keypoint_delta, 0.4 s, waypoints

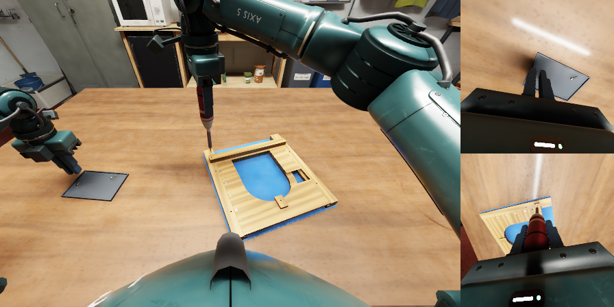R -59 211 386, -1 100 -1, -34 0 94, 34. L -458 379 326, 0 100 0, 99 0 12, 8. Base. Head 0 44. Camera 426, 0 69 72, 100 0 0

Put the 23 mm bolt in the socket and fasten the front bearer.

R500503500488500532512500468 L500500500504500500496500499
